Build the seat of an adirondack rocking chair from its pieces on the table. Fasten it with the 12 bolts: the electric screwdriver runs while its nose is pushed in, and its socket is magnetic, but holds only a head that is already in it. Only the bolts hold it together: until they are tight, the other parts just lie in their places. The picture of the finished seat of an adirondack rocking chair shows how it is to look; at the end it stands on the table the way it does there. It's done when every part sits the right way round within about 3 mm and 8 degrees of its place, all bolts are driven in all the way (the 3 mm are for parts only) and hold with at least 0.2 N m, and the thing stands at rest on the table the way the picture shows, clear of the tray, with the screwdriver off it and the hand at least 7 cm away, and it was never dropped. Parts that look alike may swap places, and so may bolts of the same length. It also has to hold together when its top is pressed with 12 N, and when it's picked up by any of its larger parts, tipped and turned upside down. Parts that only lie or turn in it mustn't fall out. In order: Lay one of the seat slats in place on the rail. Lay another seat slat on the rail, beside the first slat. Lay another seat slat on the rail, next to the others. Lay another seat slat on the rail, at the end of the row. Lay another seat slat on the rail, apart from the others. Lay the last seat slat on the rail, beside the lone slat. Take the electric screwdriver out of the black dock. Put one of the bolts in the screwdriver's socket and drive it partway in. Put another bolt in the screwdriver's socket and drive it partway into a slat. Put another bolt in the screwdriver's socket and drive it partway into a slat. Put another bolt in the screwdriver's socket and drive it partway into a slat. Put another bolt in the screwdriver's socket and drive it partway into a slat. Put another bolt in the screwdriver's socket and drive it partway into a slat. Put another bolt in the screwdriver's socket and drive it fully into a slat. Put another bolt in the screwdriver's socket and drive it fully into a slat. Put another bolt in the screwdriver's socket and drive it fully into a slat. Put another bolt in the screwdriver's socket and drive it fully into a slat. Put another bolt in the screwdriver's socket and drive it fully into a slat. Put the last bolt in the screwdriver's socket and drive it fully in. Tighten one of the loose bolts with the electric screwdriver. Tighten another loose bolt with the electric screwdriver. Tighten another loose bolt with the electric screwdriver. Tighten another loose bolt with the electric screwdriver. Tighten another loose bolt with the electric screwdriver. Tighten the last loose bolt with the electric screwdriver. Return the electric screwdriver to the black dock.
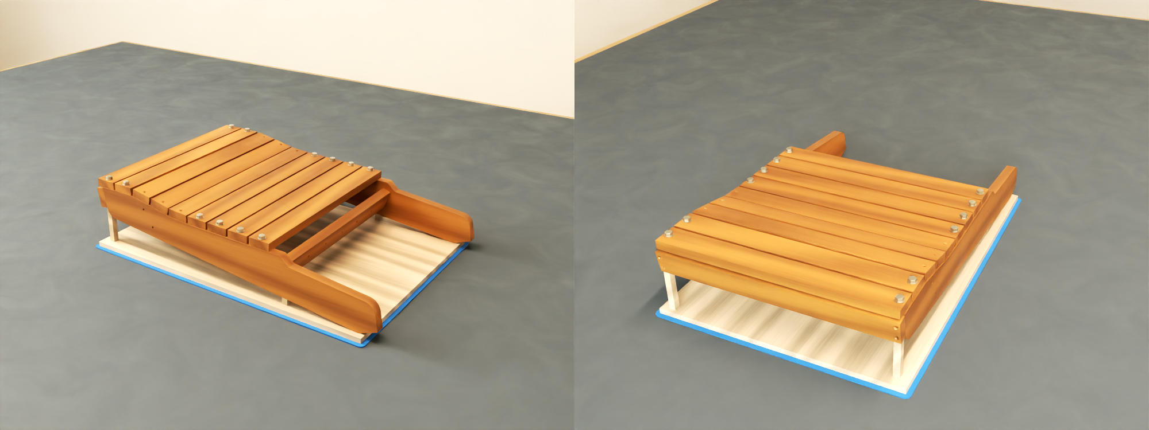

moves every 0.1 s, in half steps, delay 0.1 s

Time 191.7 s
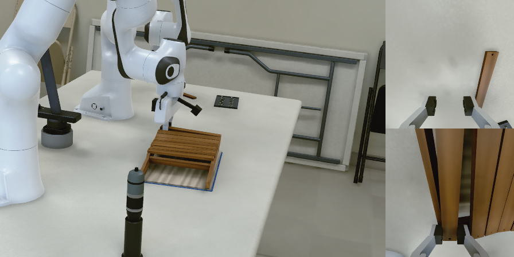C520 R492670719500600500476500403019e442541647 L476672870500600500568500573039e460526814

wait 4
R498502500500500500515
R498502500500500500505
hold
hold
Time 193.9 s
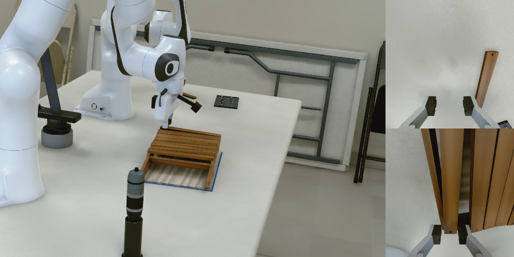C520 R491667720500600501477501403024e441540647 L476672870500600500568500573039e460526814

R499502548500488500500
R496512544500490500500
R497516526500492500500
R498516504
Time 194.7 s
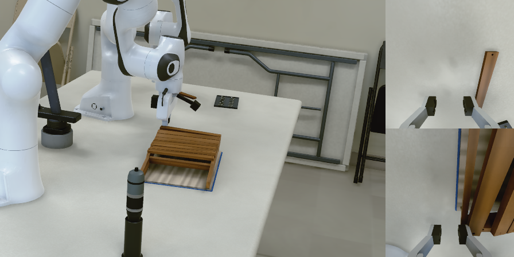C520 R490669727500600500486500401024e443543650 L476672870500600500568500573039e460526814

R497500482
R499500488
R500500494
hold
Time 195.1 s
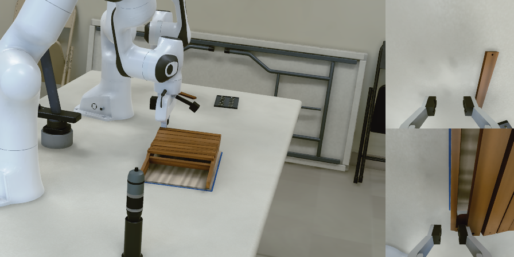C520 R490669724500600501486501401024e442542649 L476672870500600500568500573039e460526814

hold
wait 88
L500500502500500500496
L501502510
L505506520
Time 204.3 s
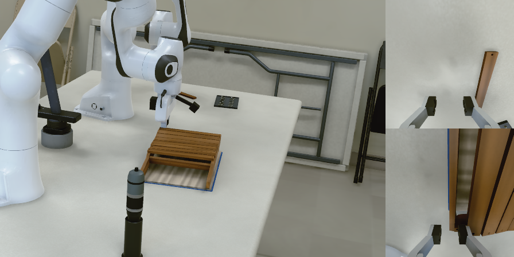C520 R490669723500600500486500401024e442542649 L476672870500600500568500573039e460526814

L512512539
L517518559
L522524569
L524526569
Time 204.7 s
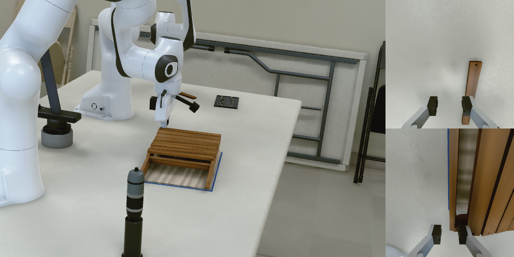C520 R490669723500600500486500401024e442542649 L479676880500600500568500573035e468530819

L517528553
L508530534
L503528516
L502524506
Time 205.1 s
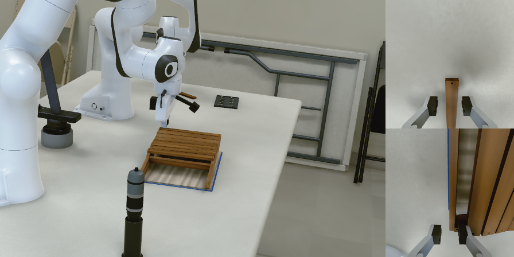C520 R490669723500600500486500401024e442542649 L482682890499600500568501573035e476537827

L500518502
L500512498
L500506500
hold
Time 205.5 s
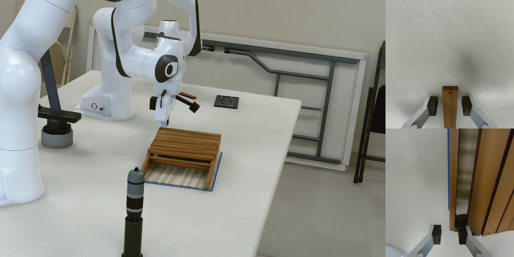C520 R490669723500600500486500401024e442542649 L482685891500600500568500573035e478540830

hold
L500500500500498500464
hold
L500500500500500500500
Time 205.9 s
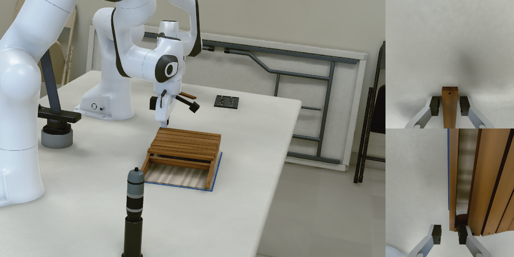C520 R490669723500600500486500401024e442542649 L482686891500600500567500574023e478540831

hold
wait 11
R500494502 L500492500
R500484506500500500475 L500480500
R495470510500500496500 L511466489500508500500
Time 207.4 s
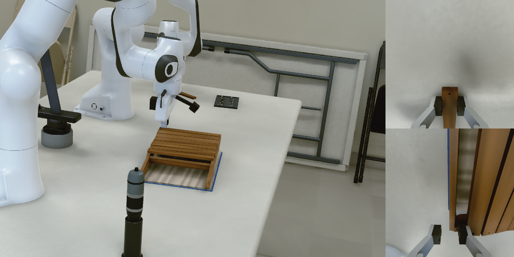C520 R490669724500600500486500401024e442542649 L482685891500600500567500574019e478540830

R483460511500500494500 L527458475500516500500
R462460506497500486500 L550462457500528500500
R444466493497500480500 L569476442500538500500
R439474489497500480500 L581484432500542500500
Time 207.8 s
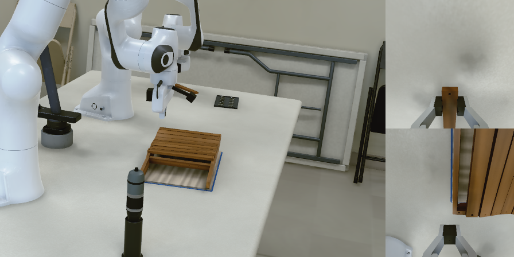C520 R486661725506600500486501401000e436537648 L488677885500600500576500565019e474534822

R453482488497500484500 L584486430500544500500
R466488492497500488500 L582484430500544500500e502488460
R478492493498500492500 L576484428500544500500
R484496497 L570486426498542498500
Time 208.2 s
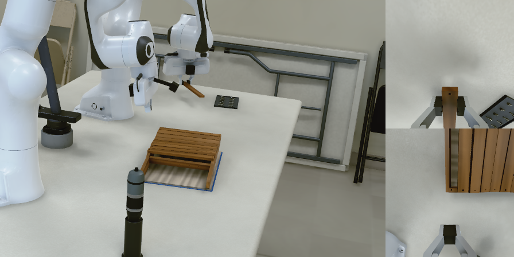C520 R475657723518598498486501401000e425531646 L506674870500600501593500537019e474531813

R492498498500500498500 L568488422498540498500
L562488415500536500500
R498500500 L557486411500534500500
L553488407498534500500
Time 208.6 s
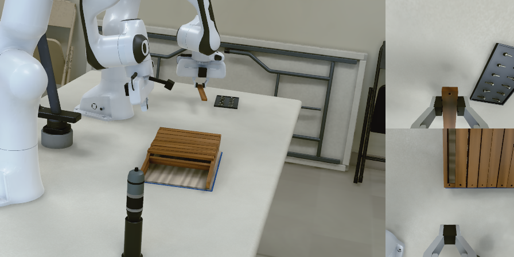C520 R473656723521598498486501401000e423530646 L520671853500600501600500508019e473529806

L551488405498532498500
L545490404500530500500
L541488404500530500500
L535490402498530500500
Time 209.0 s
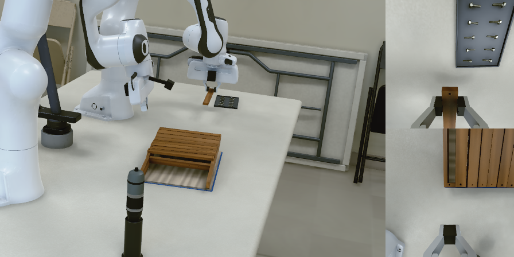C520 R473656723521598498486501401000e423530646 L531669832500600501599500483019e471527801

L529492400498530498500
L523492399498530500500
L519490399498530500500
L513490397498532500500
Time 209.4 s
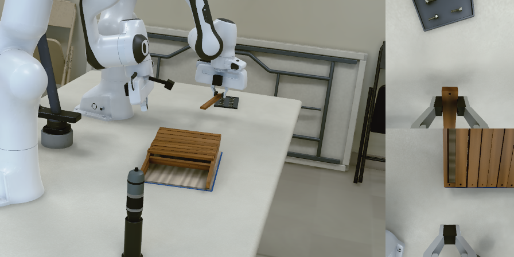C520 R473656723520598498486501401000e423530646 L538667810500600501592500461019e469526795

L505492396500532500500
L500492394500532500500
L496490394498532500500
L492490394498534500500
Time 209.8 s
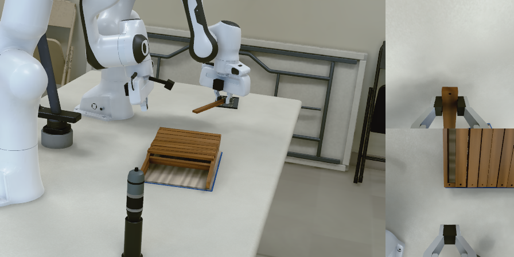C520 R473656723520598498486501401000e423530646 L539665788500600501580501440019e467526791

L488492392498536500500
L486490395498538500500
L487486397498540500500
L489486398500542500500
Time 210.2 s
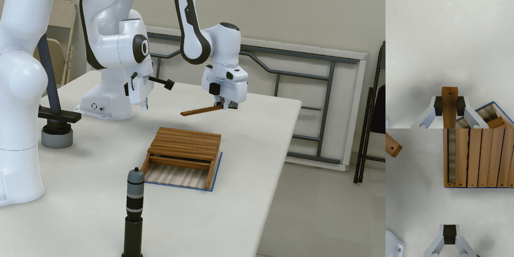C520 R473656723520598498486501401000e423530646 L537663764500600500561500421019e465525786

L489486396500544500500
L486482395498546500500
L486478395498548500500
L488480394498548500500
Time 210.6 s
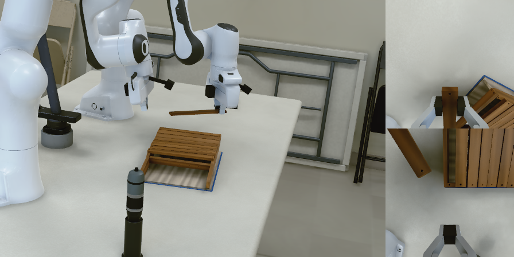C520 R473656723520598498486501401000e423530646 L534660742501600500532500405019e464526781

L487484397500546502500
L488502419500536500500
L491524450498524500500e520516469
L495536478498512500500
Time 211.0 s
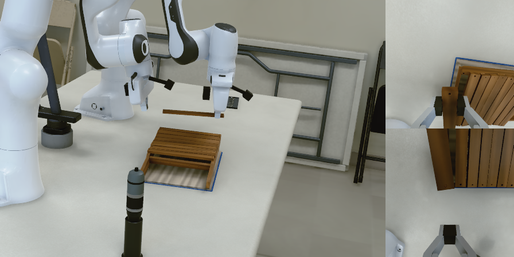C520 R473656723520598498486501401000e423530646 L531657720501600501498501400019e466527775

L498530494
L500520500
L500514502
L500508502
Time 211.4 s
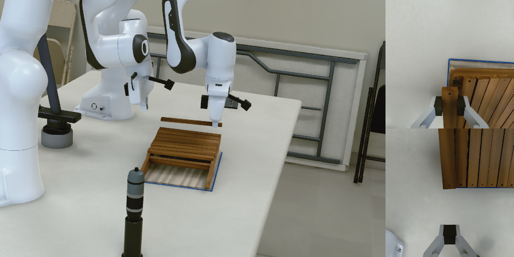C520 R473656723520598498486501401000e423530646 L530663717500600500493500400019e470530771

hold
hold
hold
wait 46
Le506500508
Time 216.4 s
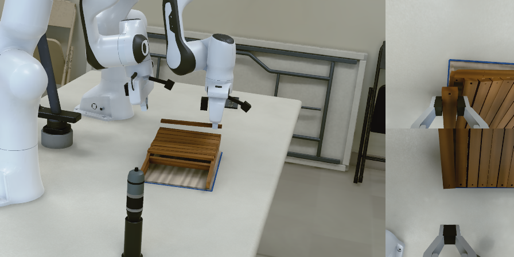C520 R473656723520598498486501401000e423530646 L530664718501600500493500400019e470530771

Le515502517
L500500500e519502523
Le519502523
Le519504525
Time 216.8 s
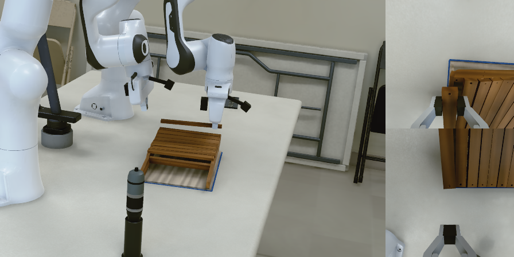C520 R473656723520598498486501401000e423530646 L530664717501600501493501400019e473531774

Le521504525
Le523506527
Le524506529
L500502500e526508531
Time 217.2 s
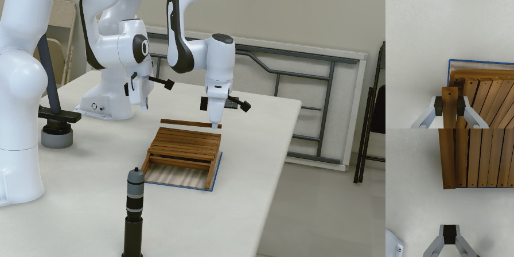C520 R473656723521598498486501401000e423530646 L530664718501600501493501400019e477531779

Le528510535
Le530512536
Le530514540
Le532518544
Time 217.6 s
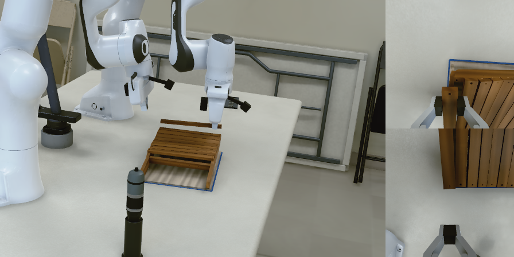C520 R473656723521598498486501401000e423530646 L530664717501600500493501400019e482533786

Le535522548
Le535526550
Le537530554
Le539536556
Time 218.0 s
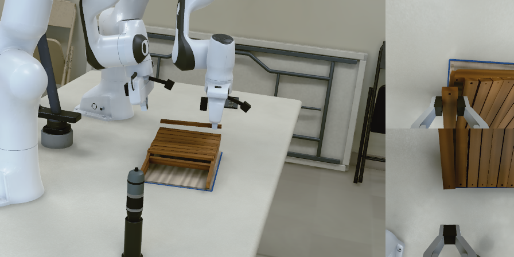C520 R473656723521598498486501401000e423530646 L530664718501600500493500400019e489537796

Le539542560
R504500500 L500504500e533540550
R512502499 L500510502
R526506497 L498516502
